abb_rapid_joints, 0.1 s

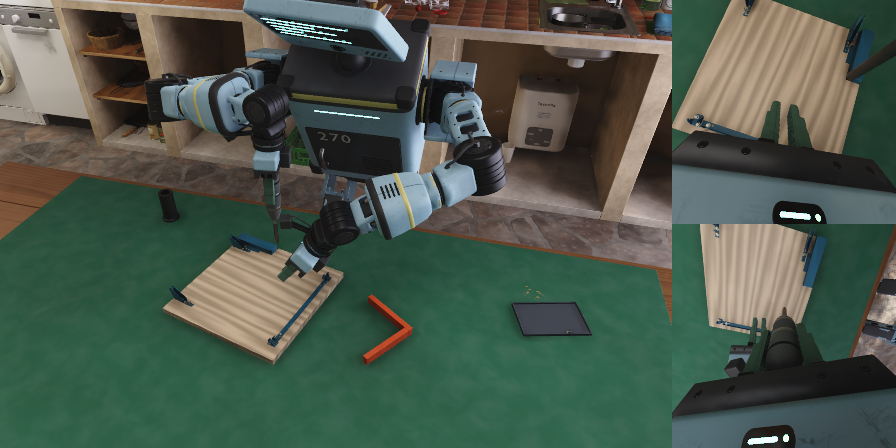R joints 134 25 -83 100 -76 102 -27, 479 -88 245, 0 -4 -100, -98 -22 1, 35. L joints 126 20 -109 87 -62 40 -44, 546 -42 81, 1 -61 -79, -99 9 -7, 12. Torso joints 346. Base. Camera 1361 320 889, -76 -23 -60, -28 96 -1
T_ROB_R: MoveAbsJ [134.4,25.2,-83.1,99.6,-76.5,102.1,-26.5], vmax, fine, tool0;
T_ROB_R: g_MoveTo 34.8;
T_ROB_L: MoveAbsJ [125.9,20.2,-108.9,87.3,-61.9,40.1,-43.9], vmax, fine, tool0;
T_ROB_L: g_MoveTo 12.0;
Set_torso [345.9];
Set_base [0.0,0.0,0.0];

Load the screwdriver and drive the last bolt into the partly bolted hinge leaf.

T_ROB_R: MoveAbsJ [139.9,18.1,-85.9,90.0,-72.9,101.2,-29.9], vmax, fine, tool0;
T_ROB_R: g_MoveTo 25.2;
T_ROB_L: MoveAbsJ [128.3,26.5,-109.5,91.9,-63.1,43.7,-48.7], vmax, fine, tool0;
Set_torso [340.4];
Set_base [0.1,0.1,0.0];
